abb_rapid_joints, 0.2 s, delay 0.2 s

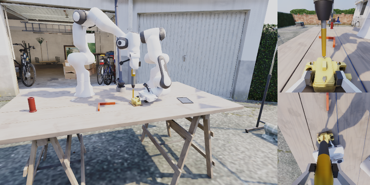R joints 38 -2 6 131 0 51 -36, 421 -5 262, -1 -1 -100, -99 17 1, 31. L joints 43 37 -21 143 121 90 8, 416 51 50, 8 -98 -16, -100 -9 0, 45. Camera 1570 -379 448, -90 33 -28, 34 94 2
T_ROB_R: MoveAbsJ [38.4,-1.7,6.1,131.5,0.1,50.8,-36.0], vmax, fine, tool0;
T_ROB_R: g_MoveTo 30.5;
T_ROB_L: MoveAbsJ [42.7,36.9,-20.6,142.6,120.7,90.4,8.1], vmax, fine, tool0;
T_ROB_L: g_MoveTo 45.1;

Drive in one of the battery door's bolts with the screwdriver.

T_ROB_R: MoveAbsJ [38.4,-1.2,6.1,131.8,0.1,50.1,-36.0], vmax, fine, tool0;
T_ROB_R: g_MoveTo 0.0;
T_ROB_L: MoveAbsJ [42.8,37.3,-20.5,142.6,120.9,89.9,7.9], vmax, fine, tool0;
